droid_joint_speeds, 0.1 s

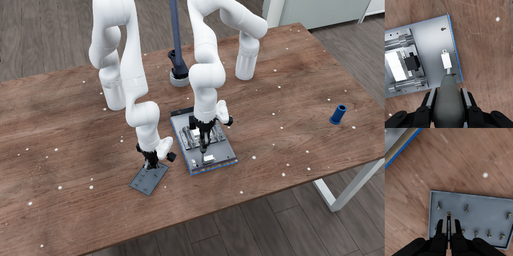R joints 13 37 7 111 -13 34 52, 471 -251 48, -2 5 -100, 75 -66 -5, 2. L joints 64 52 52 65 -38 79 -94, 505 -65 172, 1 1 -100, 97 -24 0, 34. Camera 1131 -337 1096, -58 21 -78, 32 95 1

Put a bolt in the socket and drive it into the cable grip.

[-1.01, 0.10, -0.91, -0.15, 0.10, 0.31, 0.73, 1.00, -0.01, -0.06, 0.03, -0.12, 0.04, 0.15, -0.05, 1.00]
